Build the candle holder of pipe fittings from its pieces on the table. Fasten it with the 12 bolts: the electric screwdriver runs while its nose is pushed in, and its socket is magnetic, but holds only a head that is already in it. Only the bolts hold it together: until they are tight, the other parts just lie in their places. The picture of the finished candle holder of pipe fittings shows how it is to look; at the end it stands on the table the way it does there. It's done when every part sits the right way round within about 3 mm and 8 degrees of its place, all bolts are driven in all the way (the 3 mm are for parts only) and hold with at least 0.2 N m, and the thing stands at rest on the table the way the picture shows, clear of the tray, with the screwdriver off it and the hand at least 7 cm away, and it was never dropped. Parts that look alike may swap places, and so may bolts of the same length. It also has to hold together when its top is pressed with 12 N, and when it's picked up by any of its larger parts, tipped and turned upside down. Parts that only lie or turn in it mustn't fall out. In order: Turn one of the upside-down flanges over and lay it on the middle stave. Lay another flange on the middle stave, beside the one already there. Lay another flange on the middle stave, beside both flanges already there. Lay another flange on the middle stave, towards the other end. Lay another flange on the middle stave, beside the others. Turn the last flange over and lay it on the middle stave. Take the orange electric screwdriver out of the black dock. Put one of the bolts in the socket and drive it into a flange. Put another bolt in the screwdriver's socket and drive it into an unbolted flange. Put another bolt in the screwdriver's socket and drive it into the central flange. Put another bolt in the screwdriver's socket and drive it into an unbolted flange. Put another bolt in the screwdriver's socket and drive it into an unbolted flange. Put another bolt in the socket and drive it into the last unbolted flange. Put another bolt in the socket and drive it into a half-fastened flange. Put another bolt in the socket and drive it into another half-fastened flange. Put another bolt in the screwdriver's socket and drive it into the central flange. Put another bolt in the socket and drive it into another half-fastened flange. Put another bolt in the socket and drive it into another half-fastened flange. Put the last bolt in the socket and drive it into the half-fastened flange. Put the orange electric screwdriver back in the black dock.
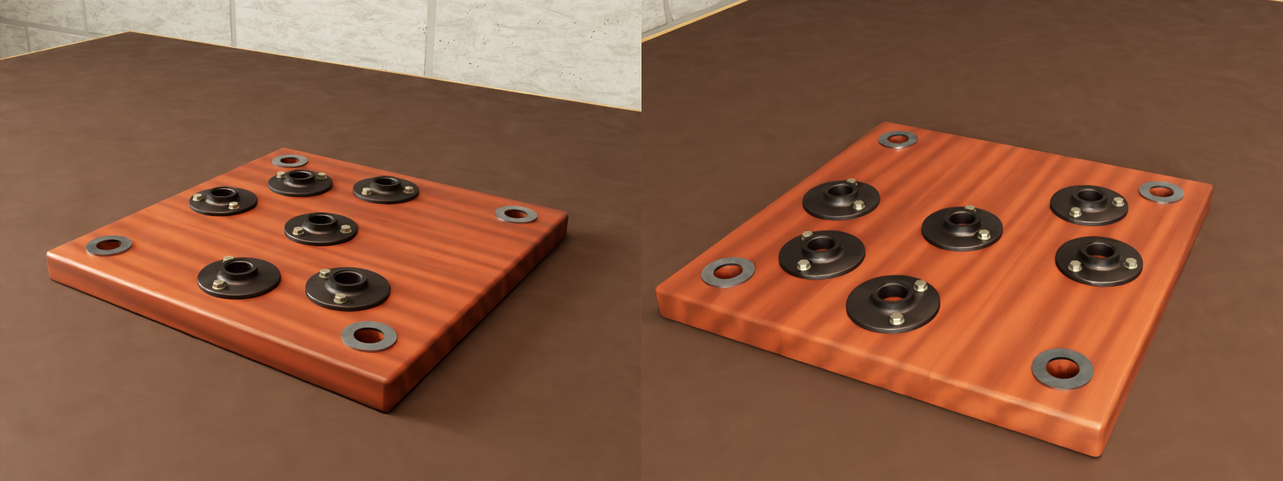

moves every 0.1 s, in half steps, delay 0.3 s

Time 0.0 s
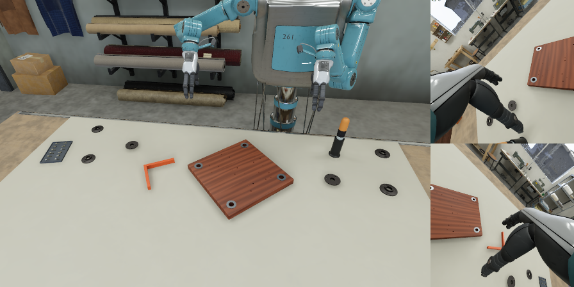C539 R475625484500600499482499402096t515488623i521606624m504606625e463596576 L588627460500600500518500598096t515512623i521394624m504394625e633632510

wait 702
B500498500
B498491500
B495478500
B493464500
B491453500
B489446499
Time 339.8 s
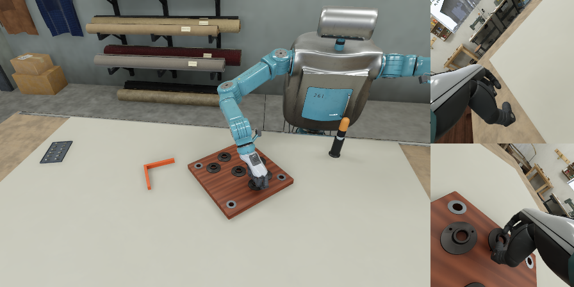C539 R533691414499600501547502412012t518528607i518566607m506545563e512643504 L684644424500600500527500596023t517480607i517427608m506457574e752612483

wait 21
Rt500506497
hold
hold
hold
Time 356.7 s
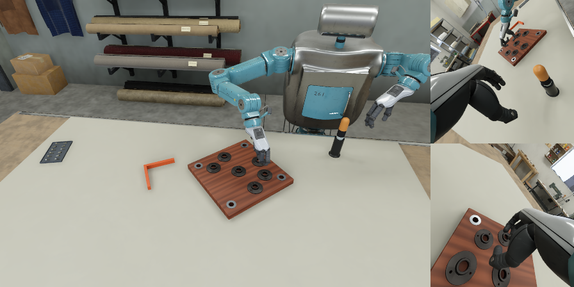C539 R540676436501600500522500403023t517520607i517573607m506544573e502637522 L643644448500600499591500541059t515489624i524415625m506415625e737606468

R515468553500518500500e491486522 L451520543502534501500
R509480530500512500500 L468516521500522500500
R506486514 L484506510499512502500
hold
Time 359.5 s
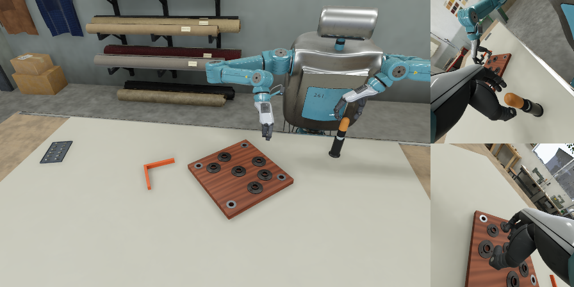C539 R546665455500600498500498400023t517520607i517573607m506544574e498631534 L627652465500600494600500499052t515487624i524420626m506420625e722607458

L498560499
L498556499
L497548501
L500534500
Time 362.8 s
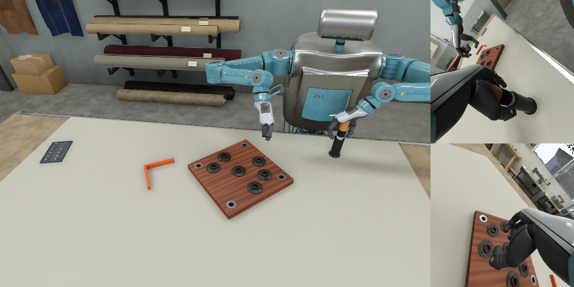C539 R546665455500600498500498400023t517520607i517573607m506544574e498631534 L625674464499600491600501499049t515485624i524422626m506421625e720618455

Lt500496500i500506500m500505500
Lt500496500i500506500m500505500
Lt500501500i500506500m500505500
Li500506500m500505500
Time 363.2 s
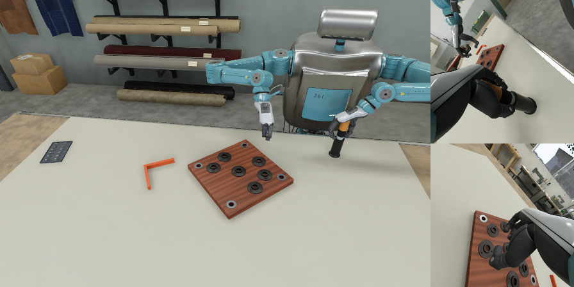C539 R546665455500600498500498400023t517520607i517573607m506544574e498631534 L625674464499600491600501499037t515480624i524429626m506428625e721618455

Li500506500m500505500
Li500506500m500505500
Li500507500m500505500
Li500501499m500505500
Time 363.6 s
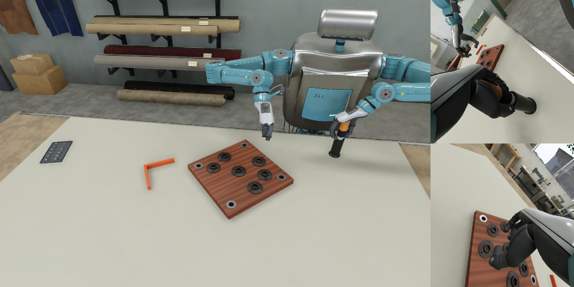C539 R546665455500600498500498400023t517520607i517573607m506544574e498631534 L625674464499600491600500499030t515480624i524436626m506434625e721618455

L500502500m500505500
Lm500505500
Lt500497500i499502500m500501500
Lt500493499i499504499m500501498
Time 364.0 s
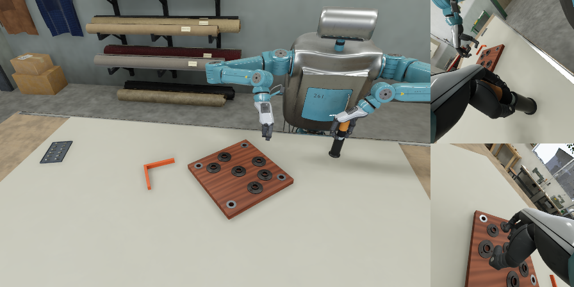C539 R546665455500600498500498400023t517520607i517573607m506544574e498631534 L625674464499600491600501499026t515480624i525439626m506440626e720618455

Lt501489499i499506499m500503498
Lt501488498i499507498m500505497
hold
Lt501489498i499508498m500506498
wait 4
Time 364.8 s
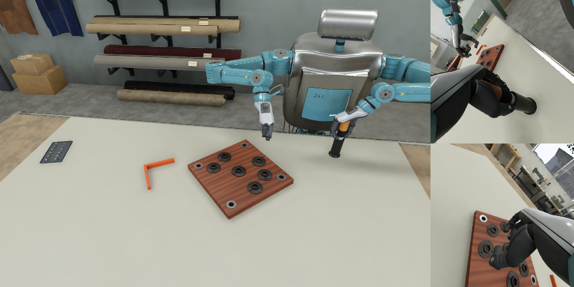C539 R546665455500600498500498400023t517520607i517573607m506544574e498631534 L625674464499600491600501499022t515478624i524440626m507441625e720618455

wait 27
L500498500
L500496500
L500488500
L502478501
L500466500
L498456499
L498446499
L498438499
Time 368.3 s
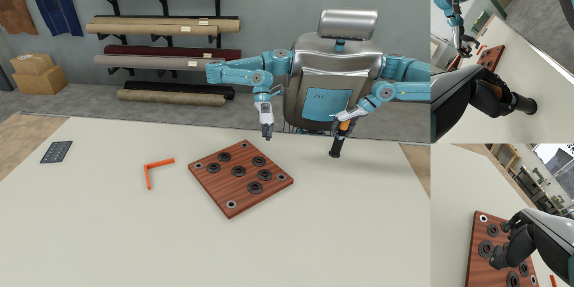C539 R546665455500600499500499400023t517520607i517573607m506544574e498631534 L626672464499600491600501499022t515478625i525440626m507442625e721617455

L500434500
L500432500e501462511
Re500500500 L500440500
L501454503t502488498
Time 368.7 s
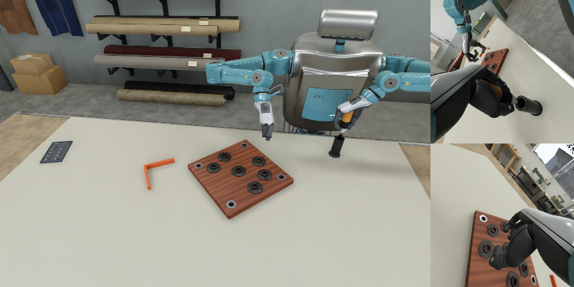C539 R546665455500600498500498400023t517520607i517573607m506544574e498631534 L625661464499600491600501499022t515478625i525440626m507442625e721612457

L500476500
L501484498
L499492502
hold
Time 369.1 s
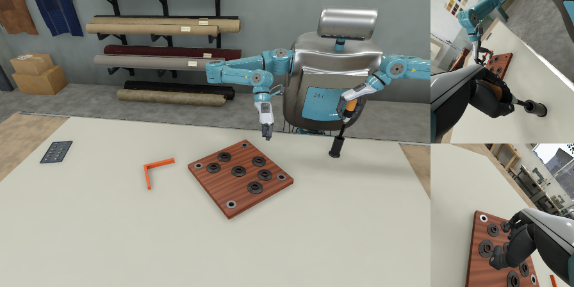C539 R546665455500600499500499400023t517520607i517573607m506544574e498631534 L625649465499600491600501499022t515478625i525440626m507442625e721606458

hold
hold
hold
Lt501488498m499504498
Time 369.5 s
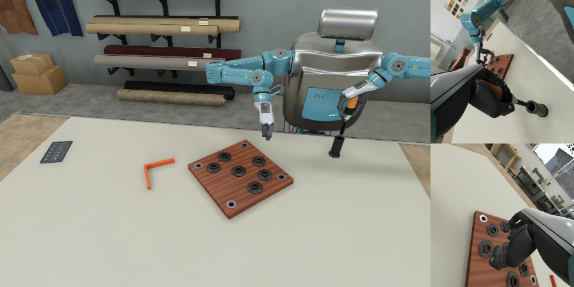C539 R546665455500600498500498400023t517520607i517573607m506544574e498631534 L625647464499600491600501499022t516478625i525440626m507442625e721605458

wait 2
B500498500
B500494500
B500488500
B500481500
B500475500
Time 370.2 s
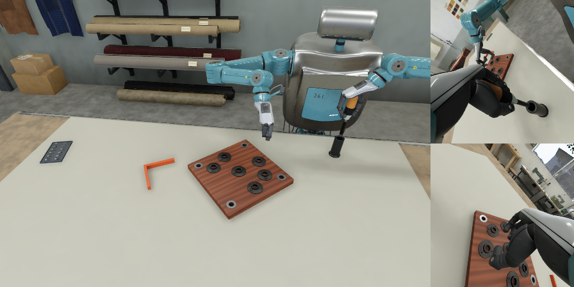C539 R546665455500600499500499400023t517520607i517573607m506544574e497631534 L625647464499600491600501499022t516478625i525440626m506442625e720605458

B500470500
Lt500488498 B500466500
B500461500
B500456500
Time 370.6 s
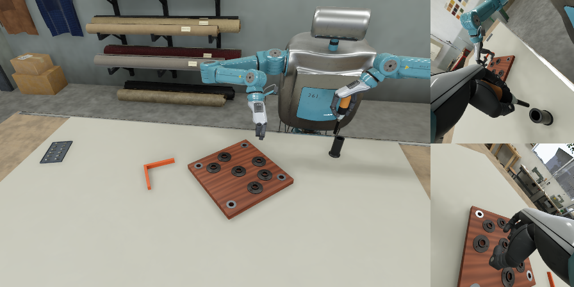C539 R538665457500600499500499400023t517520607i517573607m506544574e490631535 L618647466499600491600501499022t516478625i525440626m506442625e713605460

B500451500
Lt501488497 B500447500
B500443500
B500440500
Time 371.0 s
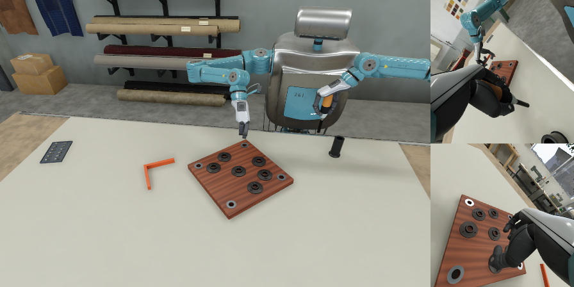C539 R521665460500600499500499400023t517520607i517573607m506544574e473631539 L601647469499600491600501499022t515478625i525440626m506442625e696605463

B500437500
B500434500
B500432500
B500431500
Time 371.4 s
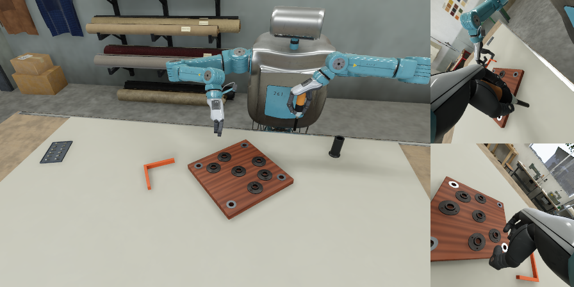C539 R496665464500600499500499400023t517520607i517573607m506544574e448631543 L576647473499600491600501499022t515478624i525440626m506442625e671605467

B500430500
B500429500
B500428500
B500428500
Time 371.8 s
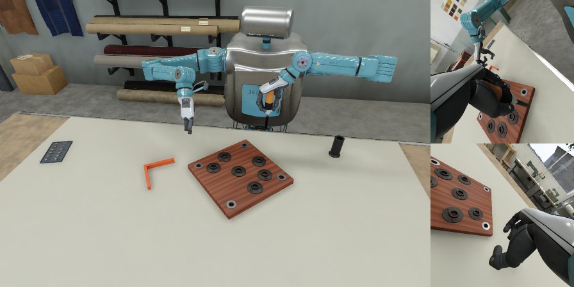C539 R467665470500600499500499400023t517520607i517573607m506544574e418631549 L546647479499600491600501499022t515478624i525440626m506442625e641605473

B500429500
B500431500
B500432500
Lm500504499 B500434500
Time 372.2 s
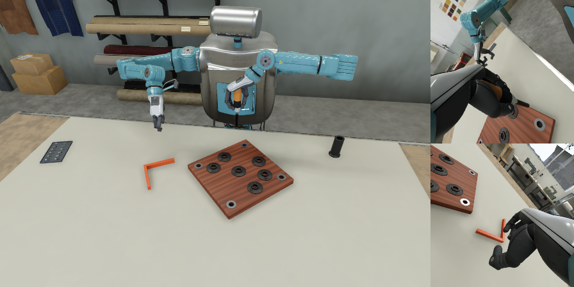C539 R435665476500600499500499400023t517520607i517573607m506544574e387631554 L514647485499600491600501499022t515478624i525440626m506442625e610605479

B500437500
B500440500
B500443500
Lm500504498 B500446500
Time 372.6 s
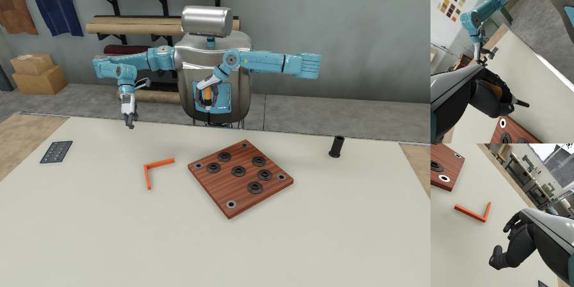C539 R405665481500600498500498400023t517520607i517573607m506544574e356631560 L484647490499600491600501499022t515478624i525440626m506442625e580605484

B500450500
B500455500
B500460500
B500465500
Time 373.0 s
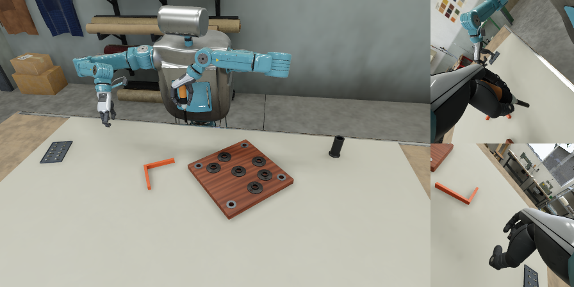C539 R379665486500600498500498400023t517520607i517573607m506544574e331631565 L459647495499600491600500499022t515478624i525440626m506442626e554605489

B500470500
B500476500
B500481500
B500487500
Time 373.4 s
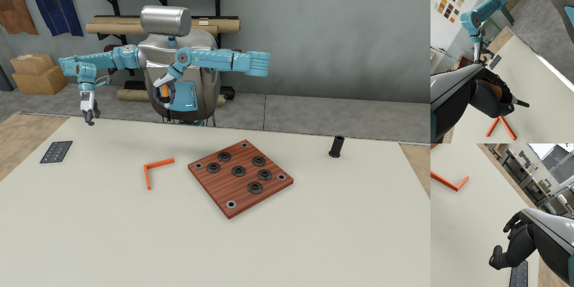C539 R361665489500600498500498400023t517520607i517573607m506544574e313631568 L440647498499600491600500499022t515478624i525440626m506442626e536605492

B500493500
hold
hold
hold
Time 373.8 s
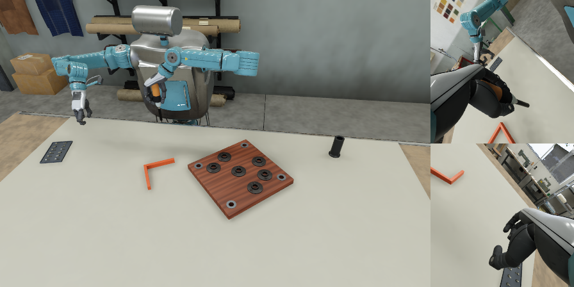C539 R352665491500600498500498400023t517520607i517573607m506544574e304631570 L432647500499600491600500499022t515478624i525440626m506442626e527605494

hold
Lt502488498
hold
hold
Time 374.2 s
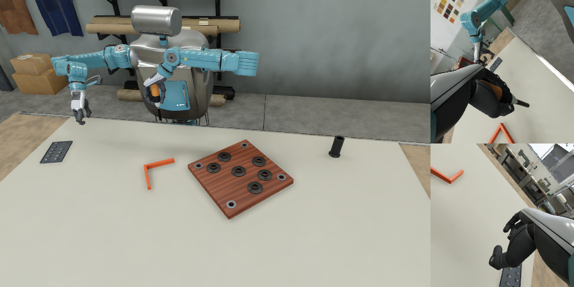C539 R352665491500600499500499400023t517520607i517573607m506544574e304631570 L432647500499600491600501499022t515478624i525440626m506442626e527605494

hold
hold
hold
hold
hold
hold
hold
Lt501488497
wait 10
Lt500488498
hold
hold
Lt501488498
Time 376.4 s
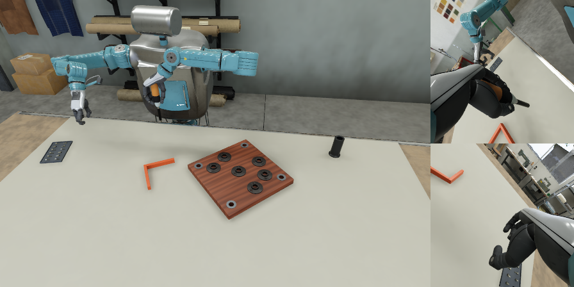C539 R352665491500600498500499400023t517520607i517573607m506544574e304631570 L431647500499600491600501499022t515478624i525440626m506442626e527605494

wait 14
Lt502488498
hold
hold
hold
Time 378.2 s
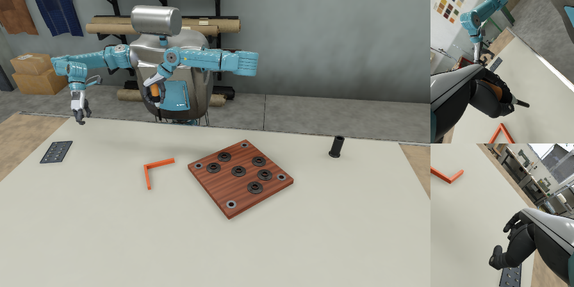C539 R352665491500600499500499400023t517520607i517573607m506544574e304631570 L431647500499600491600501499022t515478624i525440626m506442626e527605494

hold
hold
hold
hold
hold
hold
hold
hold
hold
hold
hold
hold
Lt501488498
hold
Lm500503499
hold
hold
hold
hold
hold
hold
hold
hold
hold
hold
Lm500504498
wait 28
Lt500488497
hold
hold
hold
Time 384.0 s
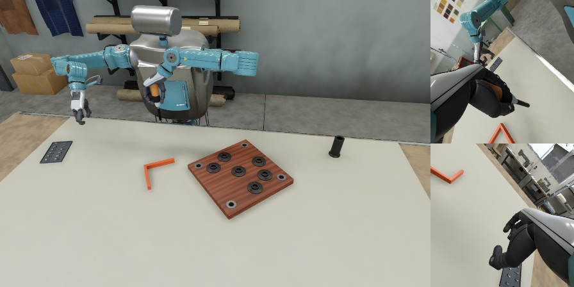C539 R352665491500600498500499400023t517520607i517573607m506544574e304631570 L431647500499600491600501499022t515478625i525440626m506442626e527605494

Lt501488498m500503499
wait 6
Lm500504498
Lt502488497
hold
hold
Lt501488498
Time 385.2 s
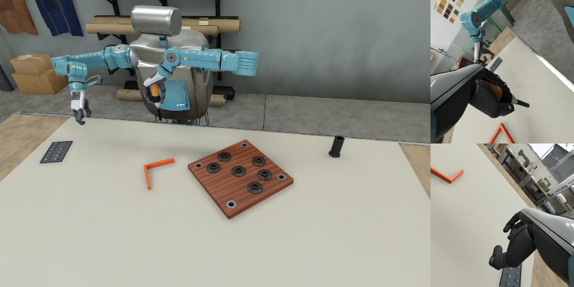C539 R352665491500600499500499400023t517520607i517573607m506544574e304631570 L431647500499600491600501499022t515478624i525440626m506442626e527605494

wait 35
Lt502488498
hold
hold
hold
hold
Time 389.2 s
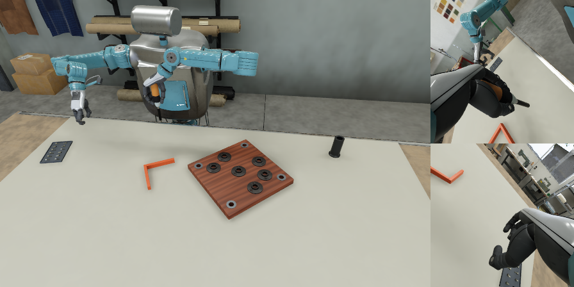C539 R352665491500600499500499400023t517520607i517573607m506544574e304631570 L431647500499600491600501499022t515478625i525440626m507442626e527605494

hold
hold
Lt501488497
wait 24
Lt500488498
hold
hold
hold
Lt501488498
hold
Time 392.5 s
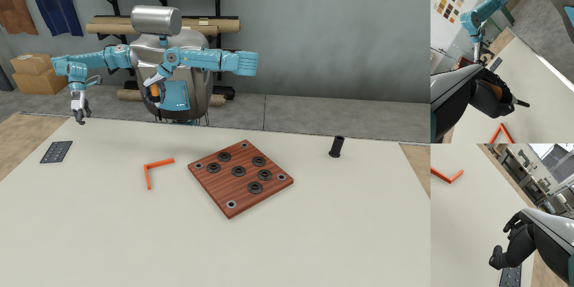C539 R352665491500600498500499400023t517520607i517573607m506544574e304631570 L431647500499600491600501499022t515478624i525440626m507442626e527605494

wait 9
Lt502488498
hold
hold
hold
hold
hold
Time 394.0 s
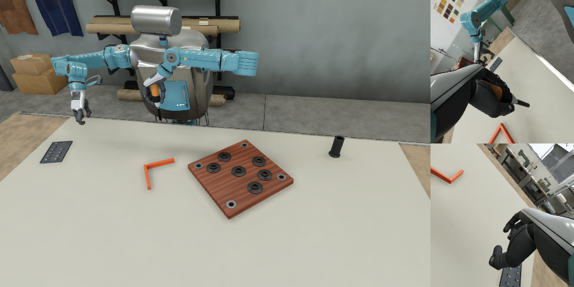C539 R352665491500600499500499400023t517520607i517573607m506544574e304631570 L431647500499600491600501499022t515478625i525440626m507442626e527605494

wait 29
Lm500503499
hold
hold
R498502499500498500500 Lt501488497
R493504496500496500500
R485510489498490499500
R469520478498476499500
R450530466498464499500t500505500i500496500
R431534453496454499500i500495500
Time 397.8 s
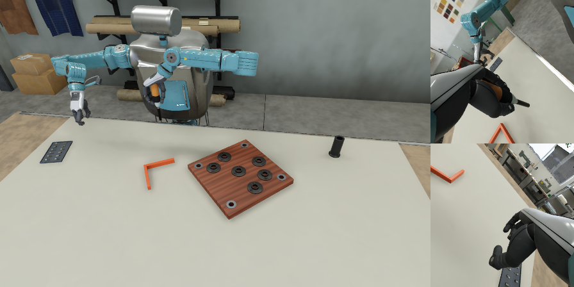C539 R351666490500600498502498400023t517520607i517573607m506544574e304631570 L431647500499600491600501499022t515478624i525440626m507442626e527605494

R419536445492448498500
R413536442492444498500t501503500i501495500
R415540444492444498500i501495500
R422546448492444498500
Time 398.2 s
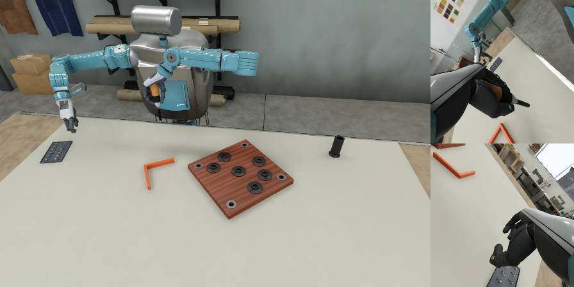C539 R339672482502600497530496405018t517524607i517569607m506544574e303632573 L431647500499600491600501499022t515478624i525440626m507442626e527605494

R432552456494448498500t500502500
R446550464496458499500t500503500
R460542475496468499500t500503500
R475526486497480501500t500501499i500497499m500500499
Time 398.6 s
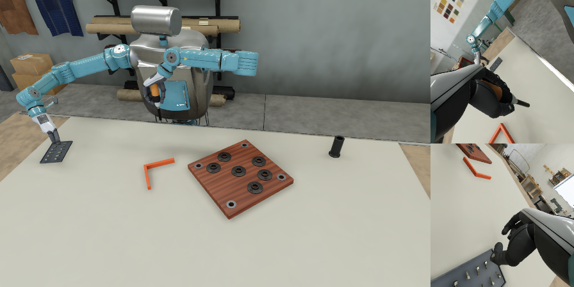C539 R321681471507600493565491425013t518527607i518564608m506544574e306638562 L431647500499600491600501499022t515478624i525440626m507442626e527605494

R489512495499490502500t500505497i501492497m500500497
R496504499t501510495i502489495
Rt500499501i499502501m500500499
R498500499499500502500t500497502i499506503m500500502
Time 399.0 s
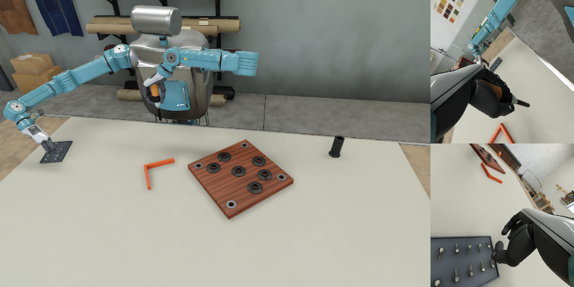C539 R314689466510599493579488440009t517529606i518563607m506544574e313643547 L431647500499600491600501499022t515478624i525440626m507442626e527605494

hold
Rm500500502
hold
hold
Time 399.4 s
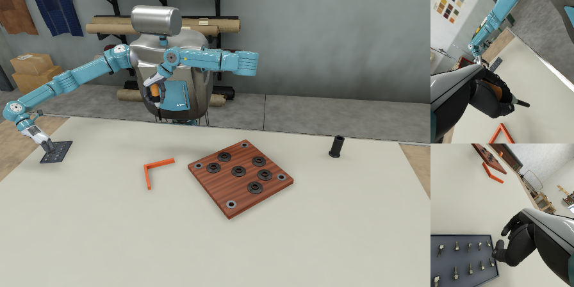C539 R314689466509599493580489441007t518531606i518562607m506543573e314643546 L431647500499600491600501499022t515478624i525440626m507442626e527605494

hold
Lm499504498
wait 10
Lm500503499
hold
hold
hold
hold
hold
hold
hold
hold
Lt500488498
hold
hold
Lt501488498
hold
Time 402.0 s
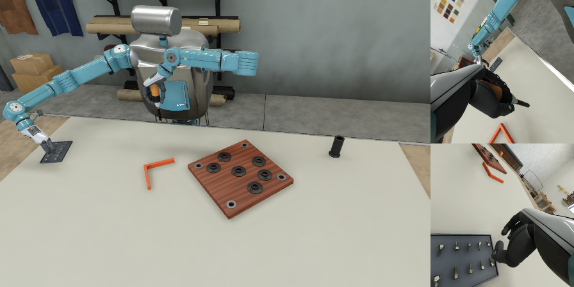C539 R314689466509599493580489441008t518530606i518563608m506543574e314643546 L431647500499600491600501499022t515478624i525440626m506442626e527605494

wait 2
Lm500504498
hold
R502504501
R502510501
R503524503
R506536506
R506540506 Lt502488498
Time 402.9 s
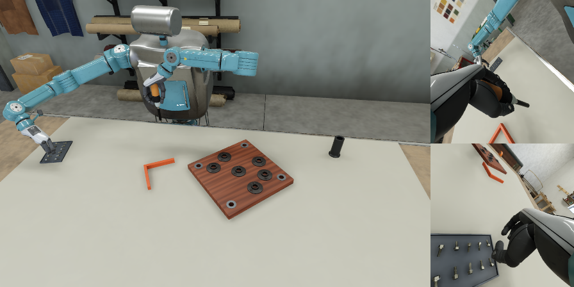C539 R314690466509599493580489441008t518530606i518563608m506543574e314643546 L431647500499600491600501499022t515478625i525440626m506442626e527605494

R505534504
R504524501
R502512501
R500504500
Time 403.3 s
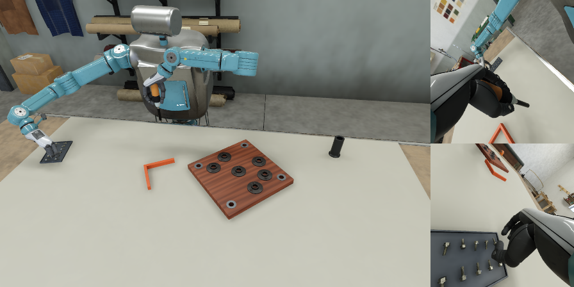C539 R315696467509599493580489441008t518530606i518563608m506543574e314646547 L431647500499600491600501499022t515478625i525440626m506442626e527605494

hold
hold
R500500500
hold
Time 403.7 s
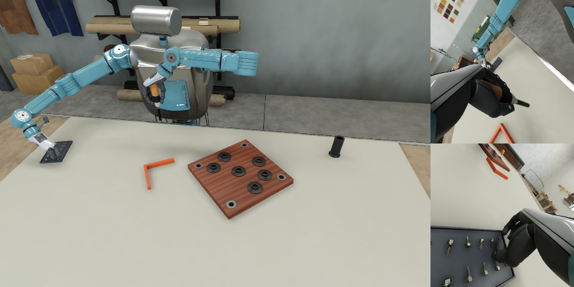C539 R316700467509599493580489441008t518530606i518563608m506543574e314647547 L431647500499600491600501499022t515478625i525440626m506442626e527605494

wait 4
R500502500
R500504500
R500504500
R500504500
R500504500
R500506500
R500508500
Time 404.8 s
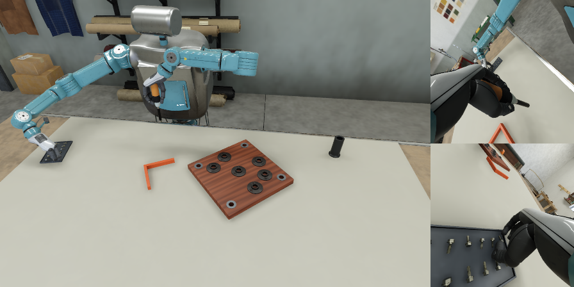C539 R316700467509599493580489441008t518530606i518563608m506543574e315648547 L431647500499600491600501499022t515478625i525440626m506442626e527605494

R500500500
hold
hold
hold
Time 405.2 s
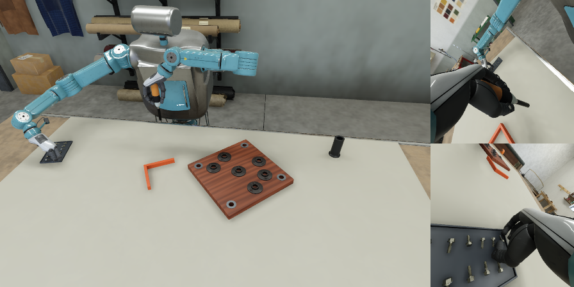C539 R316701467509599493580489441008t518530606i518563608m506543574e315648547 L431647500499600491600501499022t515478625i525440626m506442626e527605494

Ri499501500
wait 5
R500502500
Lt501488497
R502506501
Lm500503499
R502508501
Rt500503501i500497501
Rt500501500i500499500
Rt500503499i500497499m500500499
Rt501505498i501496498m500500497
hold
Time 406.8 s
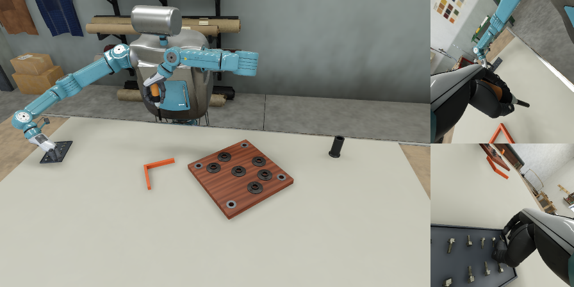C539 R316701467509599492580488441008t518531606i518563607m506543574e315648547 L431647500499600491600501499022t515478624i525440626m506442626e527605494

Ri501497499m500500497
R500504500t500502500i500498500m500500497
Rt500502500i500498500m500500497
Rt500502500i500498500m500500497
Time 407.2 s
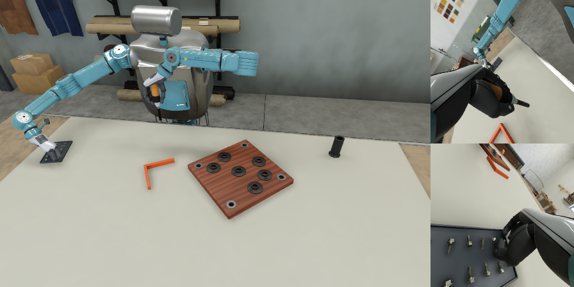C539 R316701467509599493580489441001t518536604i519559606m506543572e315648547 L431647500499600491600501499022t515478624i525440626m506442626e527605494

Rt500502500i500498500m500500497
Rt500502500i500498500m500500497
Rt500502500i500498500m500500497
Rt500502500i500498500m500500497
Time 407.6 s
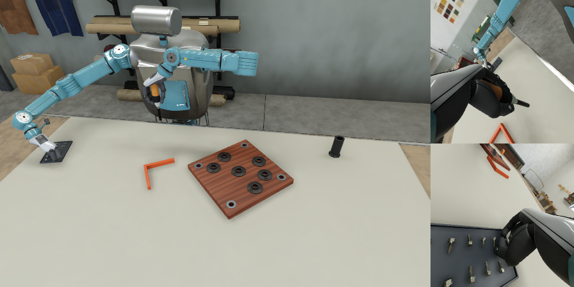C539 R316702467509599493580489441000t518538604i519557605m507544568e315648547 L431647500499600491600501499022t515478624i525440626m506442626e527605494

Rt500502500i500498500m500501498
Ri500497500m500501498
Rt500502500
Rt500503499m500501499
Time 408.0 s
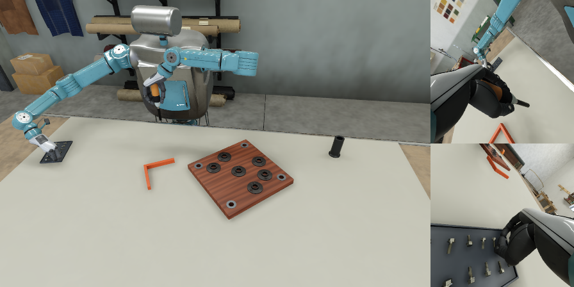C539 R316702467509599493580489441000t518540604i519555605m507544565e315648547 L431647500499600491600501499022t515478624i525440626m506442626e527605494

Ri500497499
R499502502
R499498502t500502499
R500490500
